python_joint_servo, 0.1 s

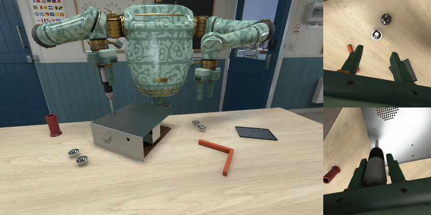R joints 71 61 -68 127 -134 119 58, 358 -251 252, -8 5 -100, 58 82 0, 36. L joints 85 43 -99 121 106 -95 135, 369 158 176, -4 -2 -100, -47 88 0, 54. Torso joints 371. Base. Camera 981 -118 364, -93 12 -35, 14 99 -1
right.servo_j([1.241, 1.073, -1.189, 2.214, -2.338, 2.074, 1.018])
right.gripper.move(0.036)
left.servo_j([1.482, 0.753, -1.729, 2.103, 1.853, -1.662, 2.362])
left.gripper.move(0.054)
torso.move(0.371)
base.move(0.000, 0.000, 0.000)

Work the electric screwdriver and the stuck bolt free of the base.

right.servo_j([1.273, 1.060, -1.227, 2.208, -2.344, 2.077, 0.890])
